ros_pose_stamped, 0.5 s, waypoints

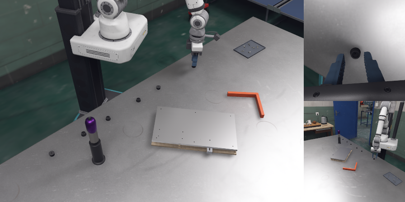R 470 -8 792, 1 0 -100, 27 -96 0, 32. Base. Camera 628 -1152 1651, -22 67 -71, 95 31 0
pose: {position: {x: 0.4696, y: -0.0079, z: 0.7920}, orientation: {x: 0.991, y: 0.136, z: 0.003, w: 0.001}}
gripper: {position: 0.0321}
base: {forward: 0.0000, left: 0.0000, turn_left: 0.000}

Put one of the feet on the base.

pose: {position: {x: 0.4713, y: -0.0096, z: 0.7751}, orientation: {x: 0.990, y: 0.138, z: 0.003, w: 0.001}}
base: {forward: 0.0002, left: 0.0000, turn_left: 0.000}
